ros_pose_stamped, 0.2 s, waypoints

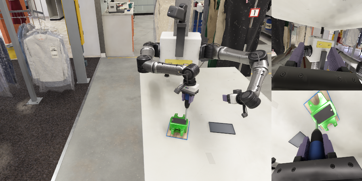R 584 63 234, -1 0 -100, -49 -87 0, 31. L 480 314 207, -82 -34 -46, 38 -92 -1, 60. Base. Camera 1610 -19 878, -84 -18 -50, -20 98 -3
right_pose: {position: {x: 0.5842, y: 0.0626, z: 0.2345}, orientation: {x: -0.967, y: 0.254, z: 0.004, w: 0.001}}
right_gripper: {position: 0.0309}
left_pose: {position: {x: 0.4799, y: 0.3144, z: 0.2069}, orientation: {x: 0.836, y: 0.168, z: -0.512, w: 0.099}}
left_gripper: {position: 0.0601}
base: {forward: 0.0000, left: 0.0000, turn_left: 0.000}

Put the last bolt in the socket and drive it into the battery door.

right_gripper: {position: 0.0000}
left_pose: {position: {x: 0.4801, y: 0.3144, z: 0.2071}, orientation: {x: 0.837, y: 0.168, z: -0.512, w: 0.099}}
base: {forward: 0.0001, left: 0.0000, turn_left: 0.000}
